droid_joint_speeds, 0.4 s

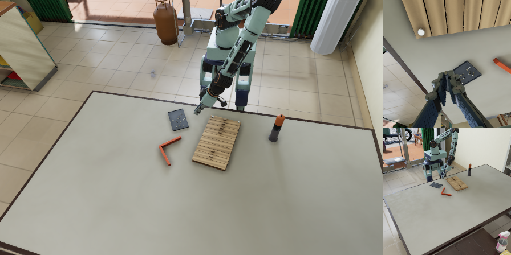R joints -38 51 -36 124 -4 17 105, 408 -102 82, -1 -49 -87, 100 -1 0, 6. Torso joints 409. Base. Camera 1201 130 1025, -57 -20 -80, -23 97 -8

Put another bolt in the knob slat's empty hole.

[0.66, -0.49, 0.84, 0.12, -0.10, -0.15, -0.76, 0.96, 0.000, 0.000, 0.000, 0.000]
